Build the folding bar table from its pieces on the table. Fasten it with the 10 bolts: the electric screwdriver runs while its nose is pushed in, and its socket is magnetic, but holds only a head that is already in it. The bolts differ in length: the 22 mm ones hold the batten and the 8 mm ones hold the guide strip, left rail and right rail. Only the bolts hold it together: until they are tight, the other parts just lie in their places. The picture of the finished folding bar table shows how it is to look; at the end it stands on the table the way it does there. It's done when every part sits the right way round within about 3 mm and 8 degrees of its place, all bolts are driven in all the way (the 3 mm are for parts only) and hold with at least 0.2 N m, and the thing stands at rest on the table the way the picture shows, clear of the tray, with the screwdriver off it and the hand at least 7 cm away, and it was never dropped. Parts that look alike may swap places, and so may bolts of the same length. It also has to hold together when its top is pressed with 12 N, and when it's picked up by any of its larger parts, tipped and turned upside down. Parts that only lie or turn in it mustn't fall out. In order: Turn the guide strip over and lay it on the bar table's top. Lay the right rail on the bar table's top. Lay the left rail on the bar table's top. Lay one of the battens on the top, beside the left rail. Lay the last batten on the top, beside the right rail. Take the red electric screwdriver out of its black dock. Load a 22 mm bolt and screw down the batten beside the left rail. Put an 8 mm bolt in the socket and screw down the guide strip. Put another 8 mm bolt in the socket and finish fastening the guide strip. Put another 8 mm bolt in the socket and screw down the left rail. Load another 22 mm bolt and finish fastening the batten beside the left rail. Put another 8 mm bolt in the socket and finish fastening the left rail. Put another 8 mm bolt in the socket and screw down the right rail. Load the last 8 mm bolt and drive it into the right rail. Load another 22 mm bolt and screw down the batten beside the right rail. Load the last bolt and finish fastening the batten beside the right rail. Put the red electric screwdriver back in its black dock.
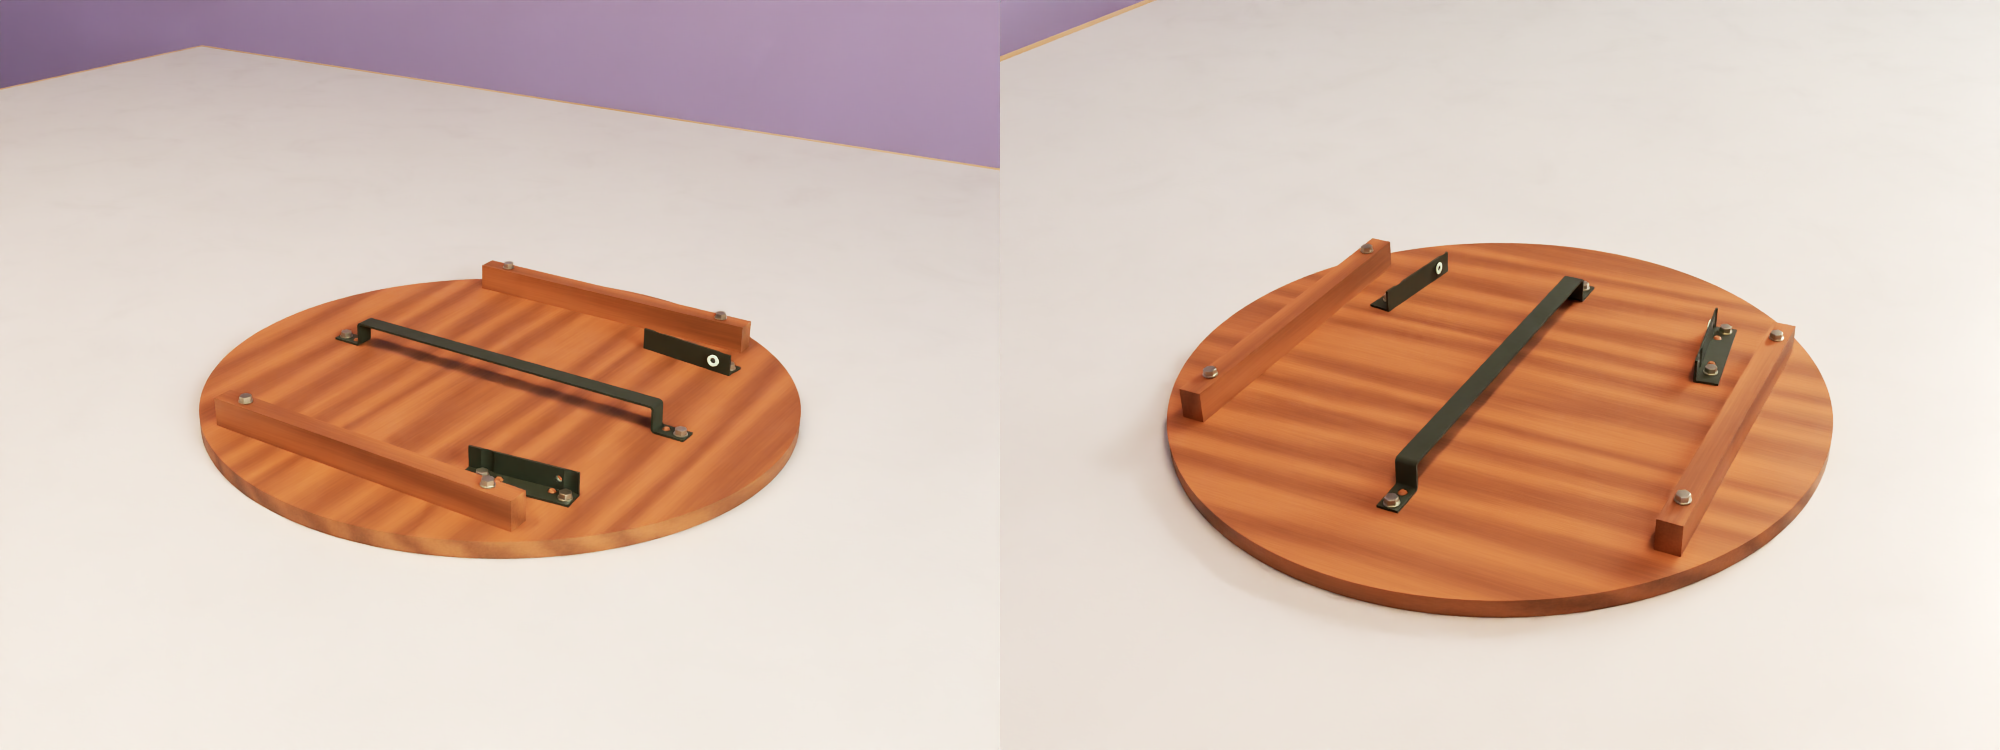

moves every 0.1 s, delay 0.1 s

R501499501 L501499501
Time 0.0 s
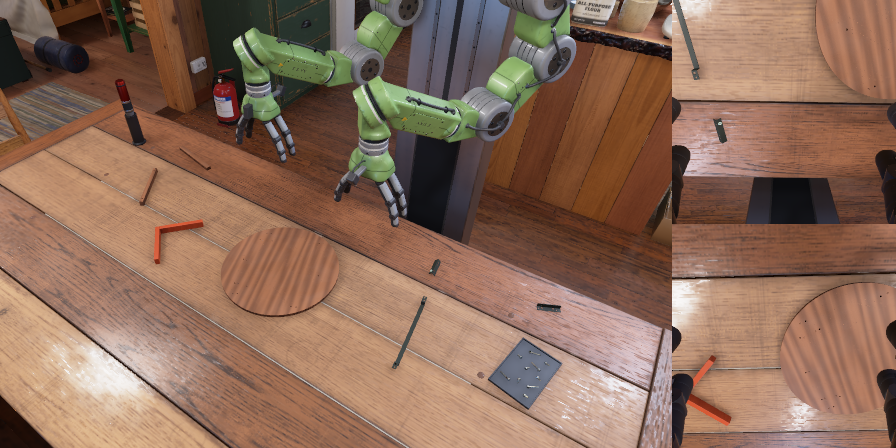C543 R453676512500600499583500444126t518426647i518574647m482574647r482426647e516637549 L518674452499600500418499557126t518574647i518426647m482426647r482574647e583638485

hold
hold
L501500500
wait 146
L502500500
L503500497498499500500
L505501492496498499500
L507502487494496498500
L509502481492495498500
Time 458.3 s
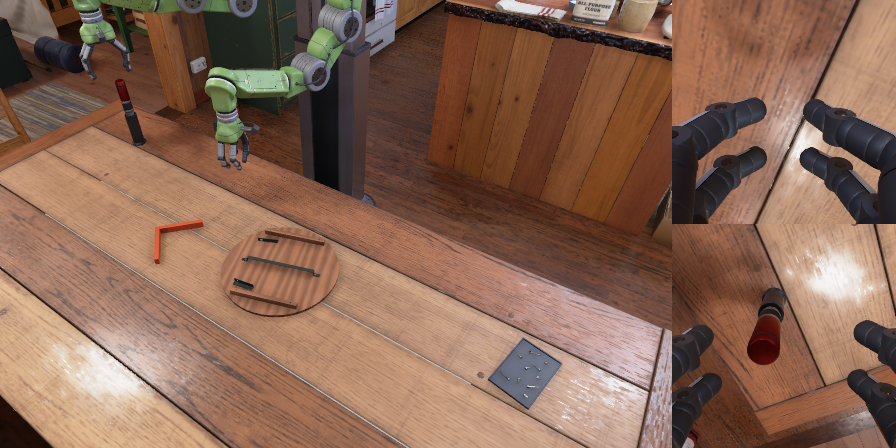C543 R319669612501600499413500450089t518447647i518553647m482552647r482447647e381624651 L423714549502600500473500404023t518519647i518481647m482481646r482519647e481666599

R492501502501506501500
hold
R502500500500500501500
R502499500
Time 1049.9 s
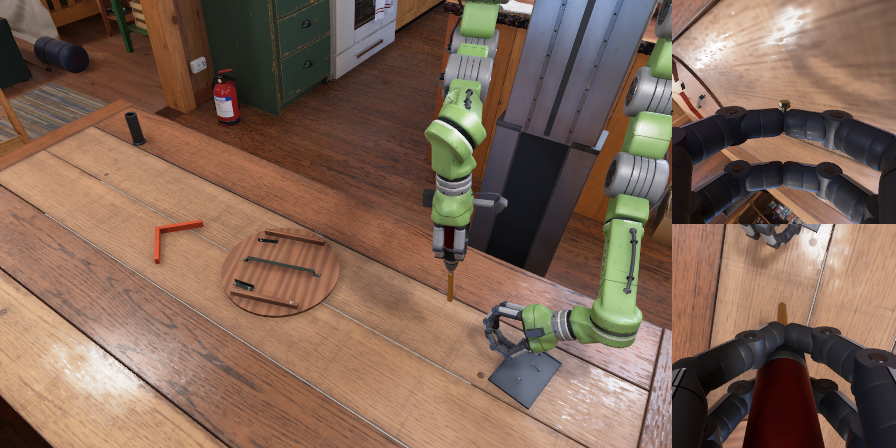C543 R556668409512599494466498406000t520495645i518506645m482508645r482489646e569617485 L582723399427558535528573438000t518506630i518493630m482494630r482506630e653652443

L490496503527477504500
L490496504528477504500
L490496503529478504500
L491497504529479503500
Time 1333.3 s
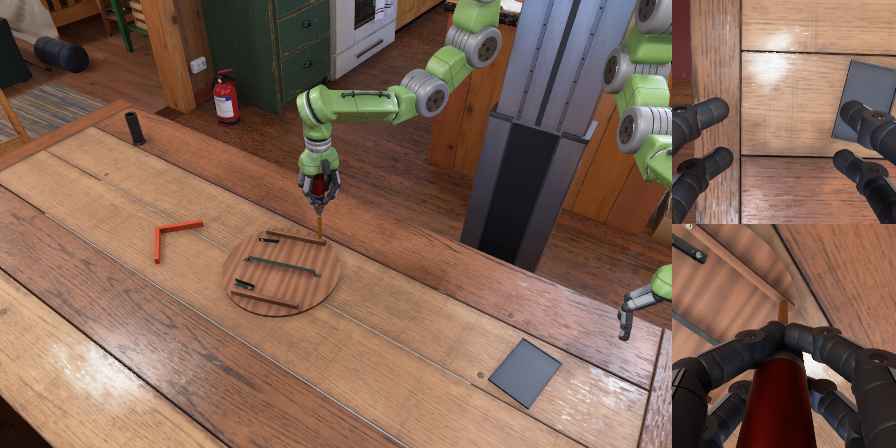C543 R488696482500600498590501543000t520495645i518507645m482507645r482490646e555645523 L635679364482595476417499556070t519543645i518457645m482457645r482543646e657631455

hold
R501504501
hold
hold
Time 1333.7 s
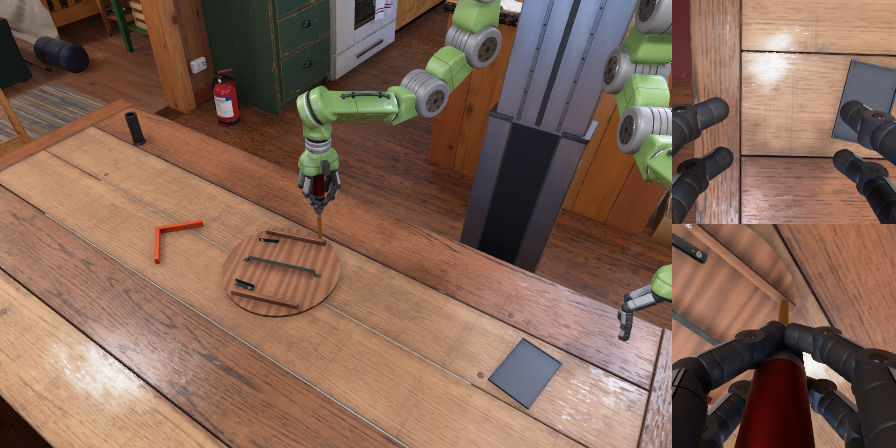C543 R488696482500600498590501543000t520495645i518507645m482507645r482490646e555645523 L635679364482595476417499556070t519543645i518457645m482457645r482543646e657631454

R502503502
hold
hold
R501503502
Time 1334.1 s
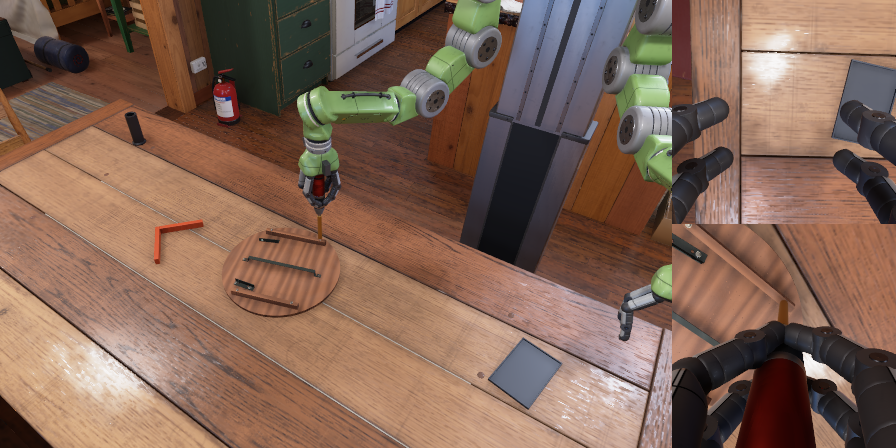C543 R488696482499600498590501543000t520495645i518507645m482507645r482490646e555645523 L635679364482595476417499556070t519543645i518457645m482457645r482543646e657631454

hold
R501503502
R501503502
R500503502
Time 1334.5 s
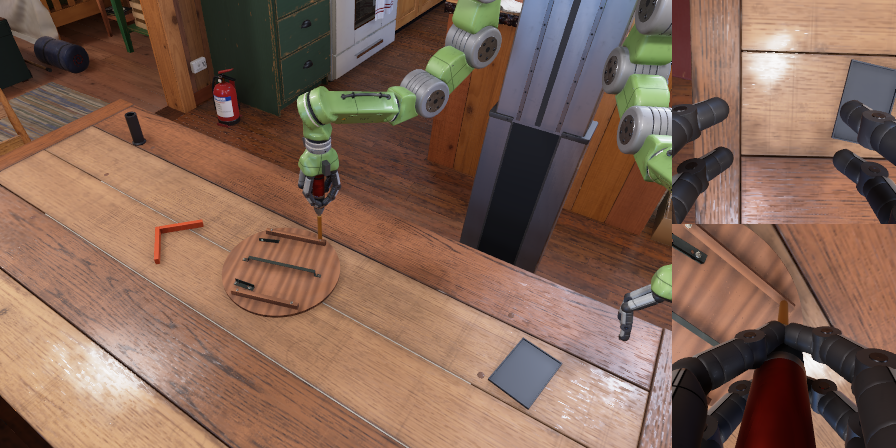C543 R488697482500600498590501543000t520495645i518507645m482507645r482490646e555645523 L635679364482595476417499556070t519543645i518457645m482457645r482543646e657631454

hold
hold
hold
R501503501
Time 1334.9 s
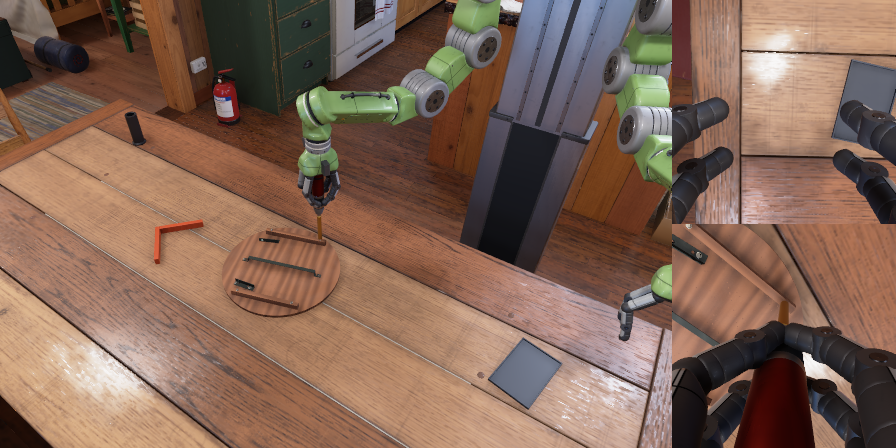C543 R488697482500600498590501543000t520495645i518507645m482507645r482490646e555645523 L635679364482595476417499556070t519543645i518457645m482457645r482543646e657631454

hold
hold
R502503501
hold
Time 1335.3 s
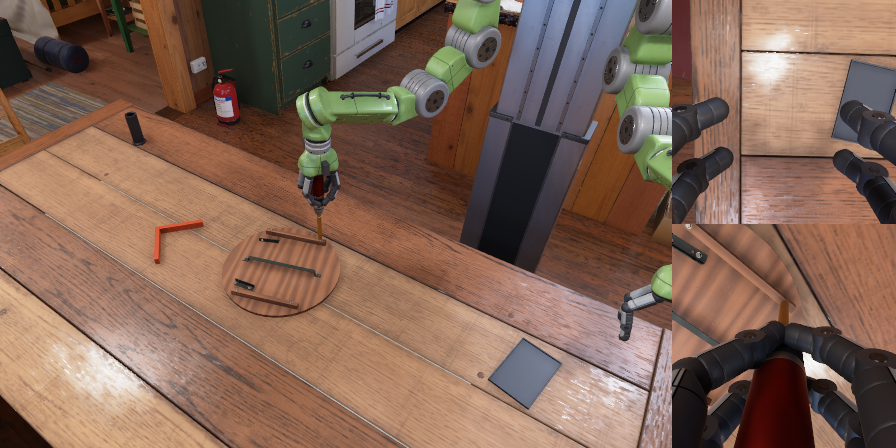C543 R488697482500600498590501543000t520495645i518507645m482507645r482490646e555645523 L635679364482595476417499556070t519543645i518457645m482457645r482543646e657631454

hold
R501503502
hold
hold
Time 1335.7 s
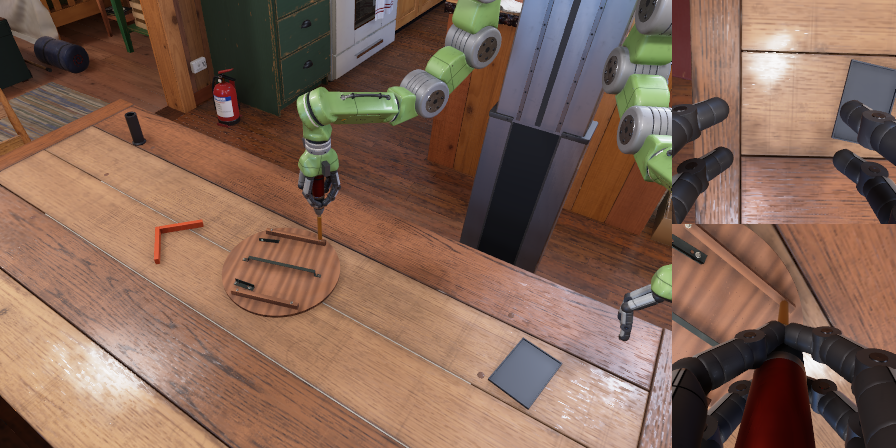C543 R488697482500600498590501543000t520495645i518507645m482507645r482490646e555645523 L635679364482595476417499556070t519543645i518457645m482457645r482543646e657631454

hold
R501503501
hold
hold
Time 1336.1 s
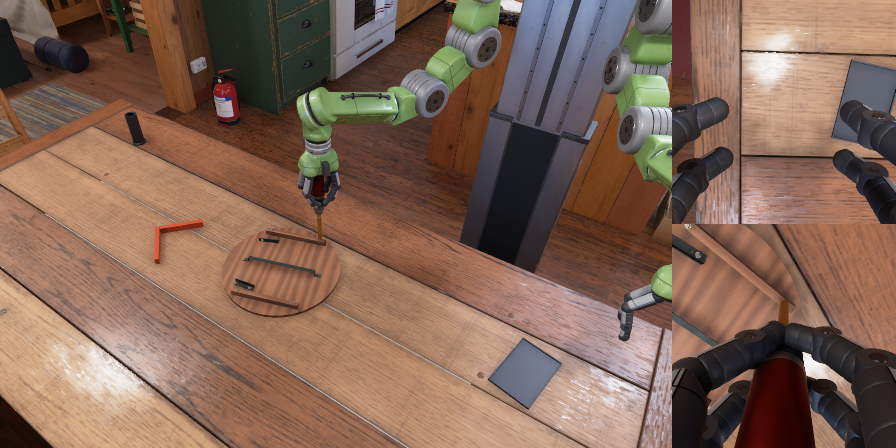C543 R488697482500600498590501543000t520495645i518507645m482507645r482490646e555645523 L635679364482595476417499556070t519543645i518457645m482457645r482543646e657631454

hold
R501503502
hold
hold
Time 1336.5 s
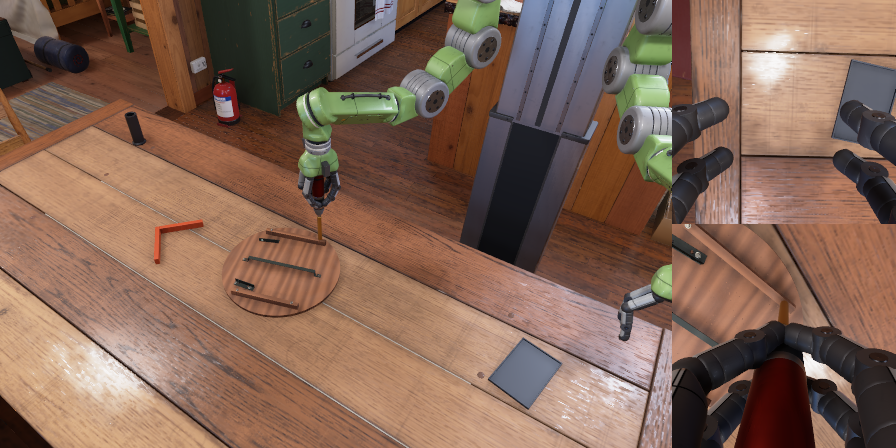C543 R488697482500600498590501543000t520495645i518507645m482507645r482490646e555645523 L635679364482595476417499556070t519543645i518457645m482457645r482543646e657631454

R502503501
hold
R501503501
hold
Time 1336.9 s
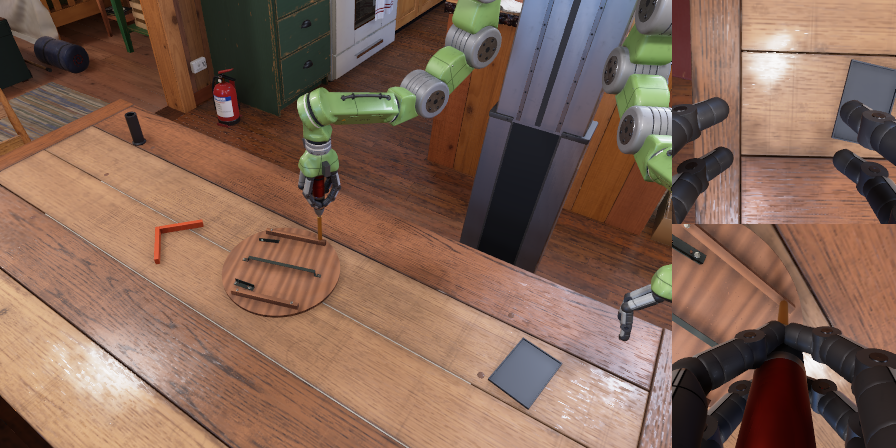C543 R488697482500600498590501543000t520495645i518507645m482507645r482490646e555645523 L635679364482595476417499556070t519543645i518457645m482457645r482543646e657631454

hold
hold
hold
hold
